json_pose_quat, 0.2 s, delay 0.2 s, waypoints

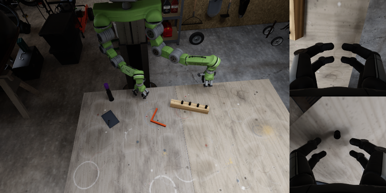R 399 47 47, 0 -1 -100, 50 86 -1, 67, tips 18 -48 147, 18 35 136, -18 39 141, -18 -39 141. L 402 592 138, -1 0 -100, -100 -1 1, 16, tips 18 16 131, 18 -16 131, -18 -16 131, -18 16 131. Base. Camera 1315 122 1286, -59 -3 -81, 4 100 -7
{"right": {"position": [0.399, 0.047, 0.047], "rotation": [0.003, 0.260, 0.966, -0.005], "gripper": 0.067, "thumb": [0.018, -0.048, 0.147], "index": [0.018, 0.035, 0.136], "middle": [-0.018, 0.039, 0.141], "ring": [-0.018, -0.039, 0.141]}, "left": {"position": [0.402, 0.592, 0.138], "rotation": [0.003, 0.710, -0.704, -0.003], "gripper": 0.016, "thumb": [0.018, 0.016, 0.131], "index": [0.018, -0.016, 0.131], "middle": [-0.018, -0.016, 0.131], "ring": [-0.018, 0.016, 0.131]}, "base": [0.000, 0.000, 0.000]}

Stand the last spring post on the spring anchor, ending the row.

{"right": {"position": [0.399, 0.048, 0.047], "rotation": [-0.001, 0.260, 0.966, 0.000], "gripper": 0.039, "thumb": [0.018, -0.031, 0.131], "index": [0.018, 0.022, 0.131], "middle": [-0.018, 0.022, 0.131], "ring": [-0.018, -0.022, 0.131]}, "left": {"rotation": [0.004, 0.711, -0.704, 0.000], "gripper": 0.015, "thumb": [0.018, 0.015, 0.131], "ring": [-0.018, 0.015, 0.131]}}
